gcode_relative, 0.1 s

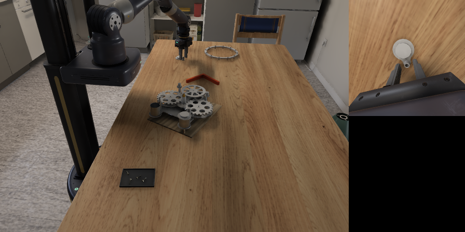R 345 557 787, 0 -1 -100, 68 74 0, 34. Base. Camera 473 -1048 1439, -9 81 -57, 99 12 1

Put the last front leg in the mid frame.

G91 G1 X-0.2 Y0.5 Z-0.8
